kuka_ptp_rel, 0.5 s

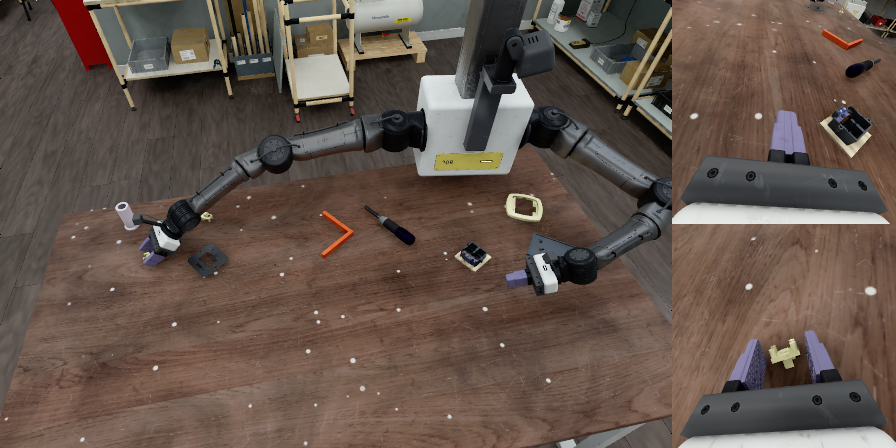R joints 79 83 -113 33 99 -18 -157, 333 -997 786, 38 -72 -59, -88 -47 0, 49. L joints 81 46 -96 108 145 -28 109, 491 46 840, 0 -94 -34, -100 0 0, 0. Torso joints 147. Base. Camera 1138 -414 1824, -66 -1 -75, 1 100 -2

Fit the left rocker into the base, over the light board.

R: PTP_REL {A1 -1.60, A2 -0.77, A3 0.91, A4 -1.70, A5 4.09, A6 0.18, A7 -3.73}
